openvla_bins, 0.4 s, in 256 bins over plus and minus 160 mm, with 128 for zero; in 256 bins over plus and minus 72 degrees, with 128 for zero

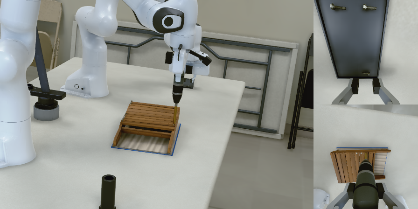R 79 -101 1771, -7 94 34, -14 33 -93, 37. L 157 -124 2476, -8 94 34, 99 11 -8, 25. Camera 751, 8 -94 -34

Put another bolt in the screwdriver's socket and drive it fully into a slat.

128 129 127 128 128 128 4 128 128 128 128 128 128 78
